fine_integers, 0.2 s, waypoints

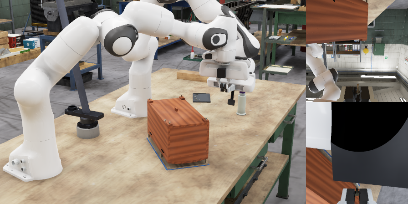R 545 211 246, 0 0 -100, 99 10 0, 6. L 544 238 222, -3 -99 -16, 100 -3 0, 9. Camera 1131 -1455 757, -46 83 -32, 88 48 -1
54460,21146,24620,-20993,-23321,-27,610,54368,23836,22208,13566,13107,-11499,892

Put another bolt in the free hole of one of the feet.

53887,20443,24820,-21599,-22762,-28,18,53417,26284,22403,14221,13643,-11128,1192
